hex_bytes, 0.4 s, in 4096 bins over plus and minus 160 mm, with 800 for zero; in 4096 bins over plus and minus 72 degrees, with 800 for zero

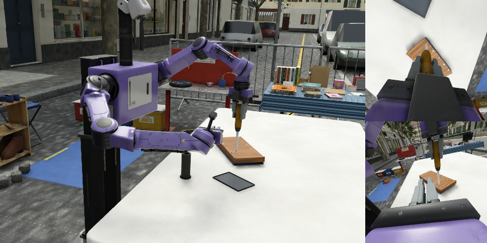R 146 421 1347, 33 7 94, 94 0 -34, 10. L 261 399 1501, 0 100 0, -79 0 61, 30. Base. Camera 1392, 1 28 96, 100 -3 0

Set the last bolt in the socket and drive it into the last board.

800800800800800800E527E6805878800800800FFF800800800
